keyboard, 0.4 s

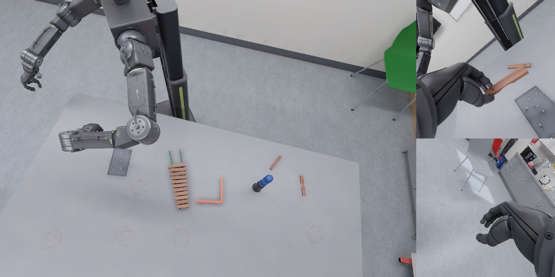R -917 1057 752, 1 100 1, -90 1 -43, 22, tips 12 22 104, 19 57 106, 5 56 106, -8 33 55, -18 32 50. L -457 949 413, 0 100 0, -7 0 -100, 11, tips 12 -25 104, 21 -48 106, 6 -49 106, -9 -36 47, -18 -35 43. Base. Camera 1137, 5 92 40, 100 -5 0

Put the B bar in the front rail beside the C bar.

R> d2 r1 L> d2 s1 x11 middle 0 1 -1 B -76 51 -0.1
